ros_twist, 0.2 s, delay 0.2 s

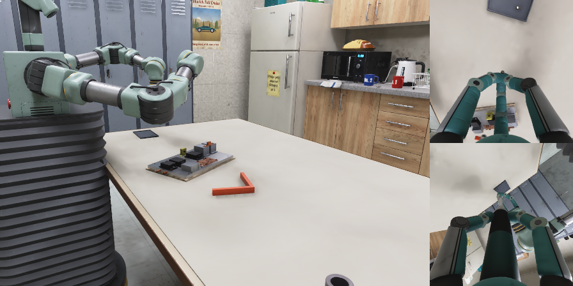R 486 -111 246, 1 82 -58, -40 53 75, 27, tips 0 -23 146, 19 10 146, -18 9 146. L 500 91 115, 0 -2 -100, 75 67 -1, 0, tips 0 4 146, 4 -2 146, -6 -4 147. Base. Camera -12 -1334 421, 48 83 -27, 87 -50 1

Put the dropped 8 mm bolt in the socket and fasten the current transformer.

right_twist: {linear: {x: -0.004, y: 0.009, z: -0.002}, angular: {x: -0.10, y: -0.05, z: 0.00}}
right_gripper: {position: 0.012}
right_thumb: {thumb_x: 0.000, thumb_y: 0.000, thumb_z: 0.000}
right_index: {index_x: 0.000, index_y: 0.000, index_z: 0.000}
right_middle: {middle_x: 0.000, middle_y: 0.000, middle_z: 0.000}
left_twist: {linear: {x: -0.005, y: -0.021, z: -0.007}, angular: {x: -0.40, y: -0.15, z: -1.10}}
left_gripper: {position: 0.028}
left_thumb: {thumb_x: 0.000, thumb_y: 0.000, thumb_z: 0.000}
left_index: {index_x: 0.000, index_y: 0.000, index_z: 0.000}
left_middle: {middle_x: 0.000, middle_y: 0.000, middle_z: 0.000}
cmd_vel: {linear: {x: 0.000, y: 0.000}, angular: {z: 0.00}}
